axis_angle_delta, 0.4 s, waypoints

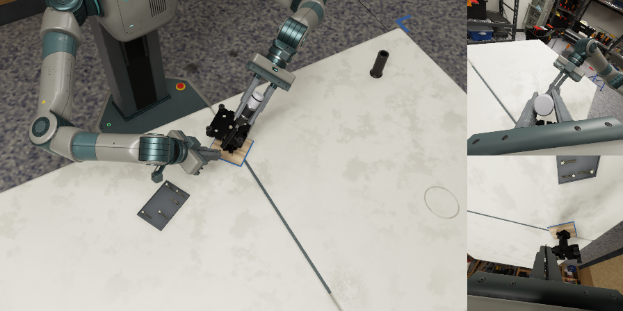R 700 -120 937, 0 68 -73, -100 0 0, 4. L 705 -20 1051, 24 -78 -57, -69 -56 47, 33. Base. Camera 1322 -527 2128, -42 32 -85, 59 81 1

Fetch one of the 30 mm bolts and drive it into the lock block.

right position: -0.1 0.7 0.8; gripper: 0.0
left position: -0.1 0.1 0.1; gripper: 1.8
base: 0.0 0.0 0.0
